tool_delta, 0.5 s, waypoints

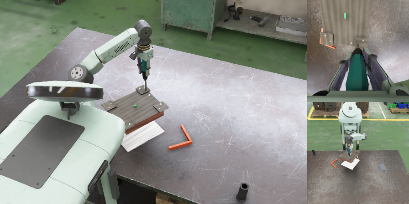R -57 1122 1414, 1 100 0, -68 1 74, 27. Base. Camera 1448, -1 69 73, 100 1 0

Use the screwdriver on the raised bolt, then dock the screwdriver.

R500500509500500500473 B500500500
